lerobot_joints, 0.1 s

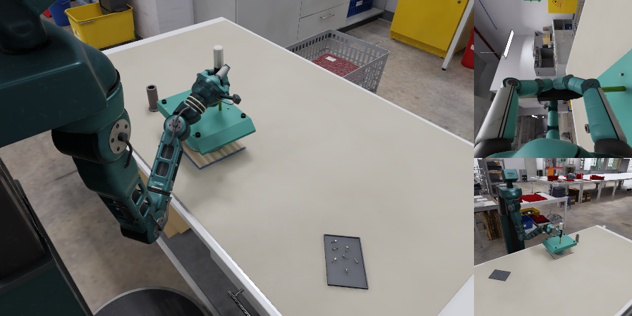R joints -34 5 123 -80 -22 -79, 541 251 264, 86 51 -5, -30 41 -86, 16, tips 0 -8 143, 7 4 144, -28 16 152. Torso joints 546. Base. Camera -33 -556 813, 46 59 -67, 79 -61 1
{"j1.pos": -33.8, "j2.pos": 4.7, "j3.pos": 122.8, "j4.pos": -79.6, "j5.pos": -22.0, "j6.pos": -78.8, "grip.pos": 11, "thumb_x.pos": 0.0, "thumb_y.pos": -8.5, "thumb_z.pos": 143.2, "index_x.pos": 7.2, "index_y.pos": 4.2, "index_z.pos": 144.5, "middle_x.pos": -28.2, "middle_y.pos": 16.3, "middle_z.pos": 152.5, "t1.pos": 545.9, "forward.pos": 0.0, "left.pos": 0.0, "turn_left.pos": 0.0}

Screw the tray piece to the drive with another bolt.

{"j1.pos": -33.8, "j2.pos": 4.7, "j3.pos": 122.3, "j4.pos": -80.0, "j5.pos": -21.8, "j6.pos": -78.6, "grip.pos": 1, "thumb_x.pos": 0.0, "thumb_y.pos": -0.1, "thumb_z.pos": 138.4, "index_x.pos": -10.6, "index_y.pos": -5.9, "index_z.pos": 130.0, "middle_x.pos": 13.8, "middle_y.pos": -7.7, "middle_z.pos": 123.5, "t1.pos": 545.6, "forward.pos": 0.0, "left.pos": 0.0, "turn_left.pos": 0.0}
